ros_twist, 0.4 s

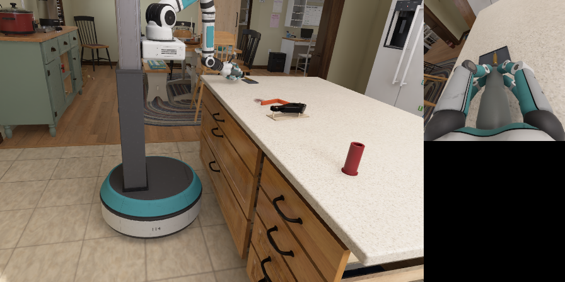R 593 296 816, 91 22 -36, -30 -27 -92, 24, tips 0 -20 146, 20 -6 146, 12 17 145, -11 16 146, -18 -5 145. Base. Camera -66 -1501 1184, 25 88 -41, 97 -24 6

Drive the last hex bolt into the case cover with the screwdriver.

twist: {linear: {x: 0.005, y: 0.000, z: 0.000}, angular: {x: 0.00, y: 0.00, z: 0.00}}
gripper: {position: 0.010}
thumb: {thumb_x: 0.000, thumb_y: 0.000, thumb_z: -0.003}
index: {index_x: 0.000, index_y: 0.000, index_z: 0.000}
middle: {middle_x: 0.000, middle_y: 0.000, middle_z: 0.000}
ring: {ring_x: 0.000, ring_y: 0.000, ring_z: 0.000}
little: {little_x: 0.000, little_y: 0.000, little_z: 0.000}
cmd_vel: {linear: {x: 0.000, y: 0.000}, angular: {z: 0.000}}
